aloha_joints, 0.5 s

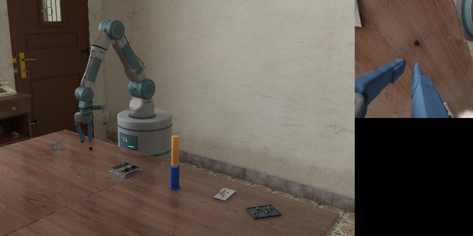R joints 6 26 129 5 27 -49, 431 -29 841, -3 4 -100, -63 78 5, 21. Torso joints 142. Base. Camera 1737 1486 1505, -78 -56 -27, -59 81 1
[0.097, 0.461, 2.245, 0.089, 0.478, -0.854, 0.23, 0.142, 0.000, 0.000, 0.000]

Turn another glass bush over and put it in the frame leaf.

[0.180, 0.546, 2.264, 0.007, 0.335, -0.867, 0.23, 0.142, 0.000, 0.000, 0.000]
